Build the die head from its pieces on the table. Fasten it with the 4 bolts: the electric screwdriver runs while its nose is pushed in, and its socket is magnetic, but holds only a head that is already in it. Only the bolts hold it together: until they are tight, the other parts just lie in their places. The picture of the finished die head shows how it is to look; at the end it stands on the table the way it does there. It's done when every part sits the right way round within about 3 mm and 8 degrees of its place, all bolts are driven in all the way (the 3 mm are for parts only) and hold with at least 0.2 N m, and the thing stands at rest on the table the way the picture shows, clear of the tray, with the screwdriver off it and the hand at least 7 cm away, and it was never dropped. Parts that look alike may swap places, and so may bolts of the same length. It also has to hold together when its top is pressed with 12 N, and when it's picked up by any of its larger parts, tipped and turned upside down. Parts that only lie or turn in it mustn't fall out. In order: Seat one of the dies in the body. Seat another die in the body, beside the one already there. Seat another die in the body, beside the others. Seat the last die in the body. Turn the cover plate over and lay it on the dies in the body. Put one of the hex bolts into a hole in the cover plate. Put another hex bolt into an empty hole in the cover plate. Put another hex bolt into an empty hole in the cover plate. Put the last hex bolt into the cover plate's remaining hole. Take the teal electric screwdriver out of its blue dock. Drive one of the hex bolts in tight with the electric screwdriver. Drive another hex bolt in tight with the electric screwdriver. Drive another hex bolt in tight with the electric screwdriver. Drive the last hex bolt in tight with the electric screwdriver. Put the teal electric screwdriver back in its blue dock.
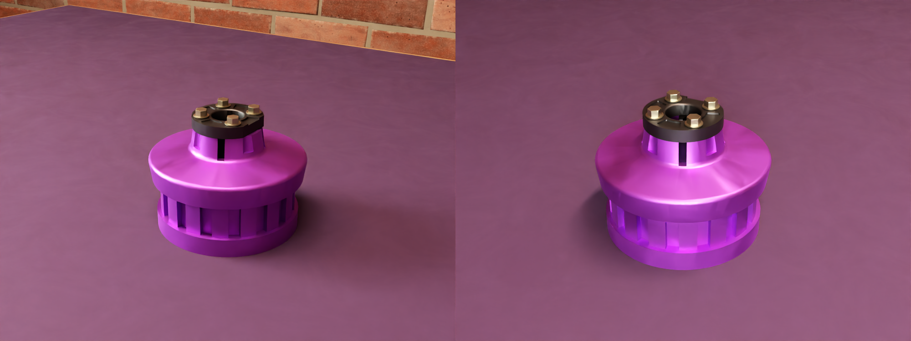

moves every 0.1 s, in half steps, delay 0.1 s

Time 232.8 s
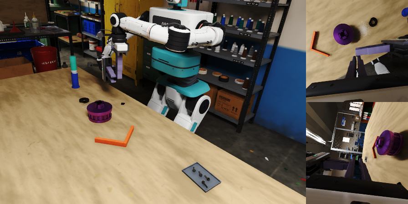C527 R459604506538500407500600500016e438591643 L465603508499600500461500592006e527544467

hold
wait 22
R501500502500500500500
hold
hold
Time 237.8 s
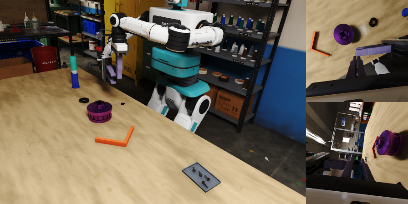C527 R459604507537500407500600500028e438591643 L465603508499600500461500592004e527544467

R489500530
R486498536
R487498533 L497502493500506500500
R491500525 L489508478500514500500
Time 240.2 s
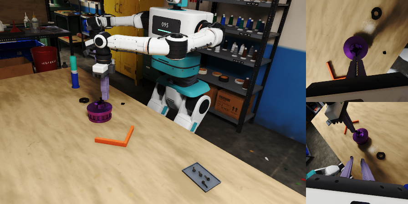C527 R440604537525583451407535513030e425557644 L452620482500600500521500598004e526552468

R487496516511490522500
R491496510509492516500
R496498506504496509500e498490494
R499500503
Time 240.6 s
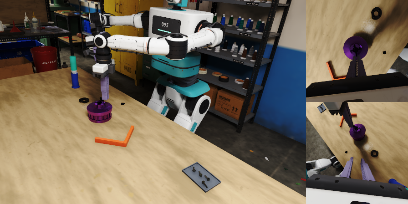C527 R438604540517589457403523509030e424555642 L452620482499600500521500598004e526552468

hold
R500502500
hold
L500500500
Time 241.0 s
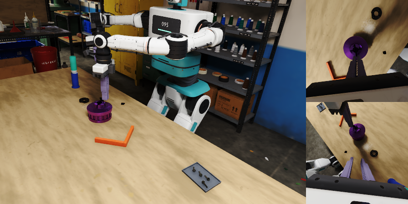C527 R438604540517589457403523509030e424555643 L452620482499600500521500598004e526552468

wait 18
L502504499
L502508499
L500510500
L500508500
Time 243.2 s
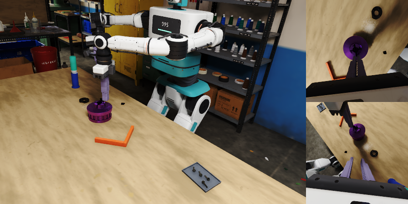C527 R438604540517589457403523509030e424555643 L452621482500600500521500598004e526552467

L500508500
L500508500
L500508500
L500508500
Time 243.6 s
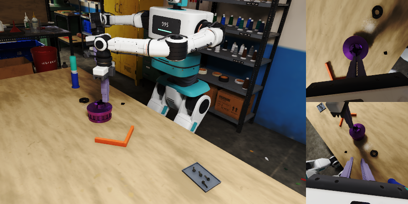C527 R438604540517589457403523509030e424555643 L452623482499600500521500598004e526553468

hold
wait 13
L502502499
L504504499
L508506499
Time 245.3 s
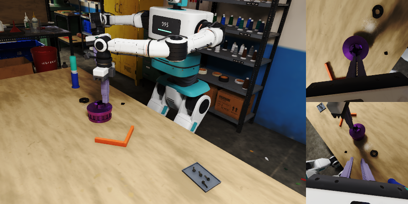C527 R438604540517589457403523509030e424555643 L452624482499600500521500598004e527554467

L508506499
L506506500
L504506500
L502508499
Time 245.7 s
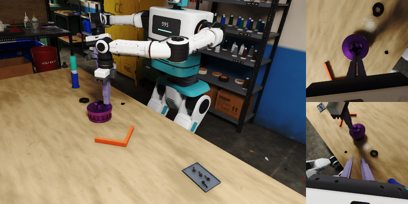C527 R438604540517589457403523509030e424555643 L454626482499600500520500598004e528554466

L500508500
L500506500
L500504500
L500504500
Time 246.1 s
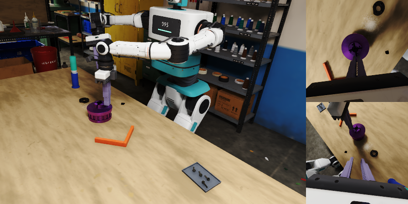C527 R438604540517589457403523509030e424555643 L454627482499600500521500598004e528555466

L498504501
hold
hold
L500504500
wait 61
L500504500500500500515
L500504500500500500508
hold
hold
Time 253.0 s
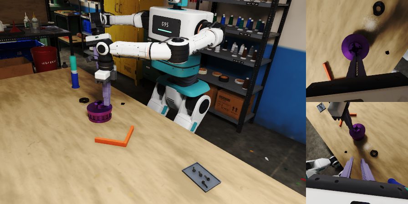C527 R438604540517589457403523509030e424555643 L454627482499600500521500598004e528555466

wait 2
L500498500
hold
L500498500
L500496500500500500505
L500494500500500500514
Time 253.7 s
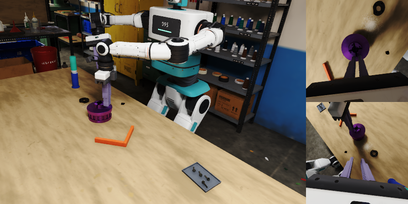C527 R438604540517589457403523509030e424555643 L454627482499600500521500598012e528555466

L500492500
L500488500500500500507
L500482500500508500500
L498478501500522500510
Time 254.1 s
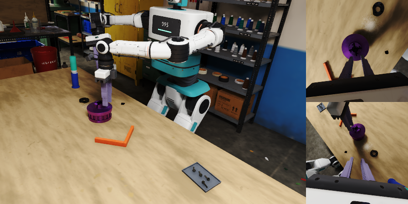C527 R438604540517589457403523509030e424555643 L454625482499600500522500598031e528554466

L494472500501538502500
L494462500499550503511
L493454503499558503500
L487454505498564501509
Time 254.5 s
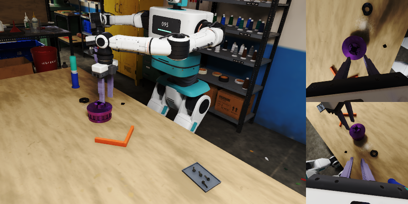C527 R438604540517589457403523509030e424555643 L452617482498600500551501586052e528550466

L479468506498566501500
L470488512499568503503
L472512511499568503500
L481534506497566503500
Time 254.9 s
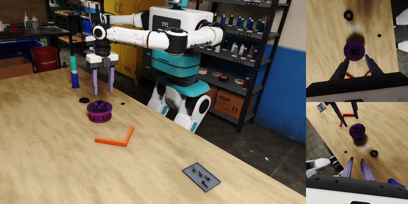C527 R438604540517589457403523509030e424555643 L448612484497600500584503555064e525547469

L488544503497562503500
L491542504499556503500
L493532503498544501500
L496524500498530501505
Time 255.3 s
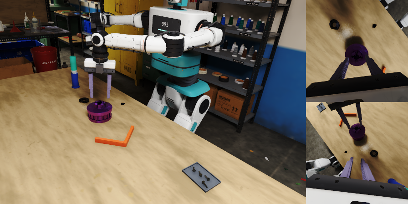C527 R438604540517589457403523509030e424555642 L444621486495600501600505506064e522552471

L495514498501518502500
hold
L500500500500500500500
L503500501500498500505
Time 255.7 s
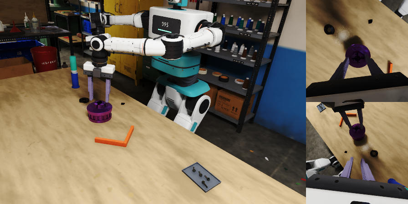C527 R438604540517589457403523509030e424555642 L443623486494600502600506494069e522553471

L500500500500500500497
hold
L500500500
hold
